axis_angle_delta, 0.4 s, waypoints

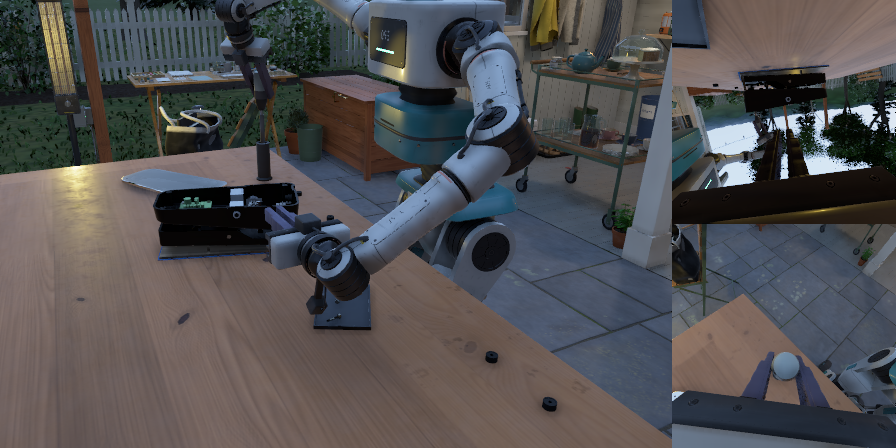R 351 -406 1013, -34 -36 -87, -72 69 -1, 37. L 462 266 907, 17 -98 0, 98 17 0, 10. Base. Camera 646 1205 1282, -28 -88 -38, -95 30 0

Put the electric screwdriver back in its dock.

right position: 0.0 0.0 -5.8; rotation: 0.85 -0.52 -0.09 0.4; gripper: 2.7
left position: 0.0 0.0 0.0; gripper: 1.0
base: 0.0 0.0 0.0
